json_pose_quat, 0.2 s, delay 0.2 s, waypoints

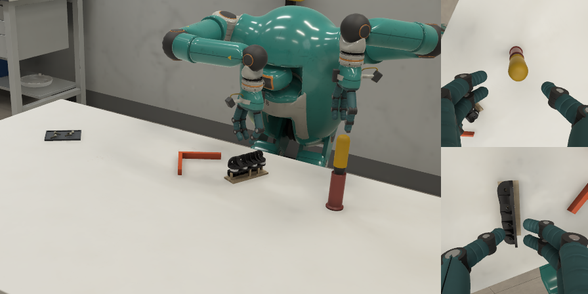R 493 43 121, -1 -2 -100, -48 -88 2, 22, tips 0 -20 145, 12 19 146, -12 19 146. L 548 323 246, 0 0 -100, 87 50 0, 69, tips 0 44 145, 12 -43 147, -12 -42 147. Base. Camera 2035 654 772, -84 -38 -38, -43 90 5
{"right": {"position": [0.493, 0.043, 0.121], "rotation": [0.011, 0.969, -0.248, 0.000], "gripper": 0.022, "thumb": [0.000, -0.020, 0.145], "index": [0.012, 0.019, 0.146], "middle": [-0.012, 0.019, 0.146]}, "left": {"position": [0.548, 0.323, 0.246], "rotation": [0.001, -0.502, -0.865, -0.002], "gripper": 0.069, "thumb": [0.000, 0.044, 0.145], "index": [0.012, -0.043, 0.147], "middle": [-0.012, -0.042, 0.147]}, "base": [0.000, 0.000, 0.000]}

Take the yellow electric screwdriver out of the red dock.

{"right": {"rotation": [0.011, 0.970, -0.244, 0.000], "thumb": [0.000, -0.021, 0.145]}, "left": {"position": [0.549, 0.326, 0.236], "rotation": [-0.001, -0.495, -0.869, -0.003], "gripper": 0.070, "middle": [-0.012, -0.043, 0.147]}}
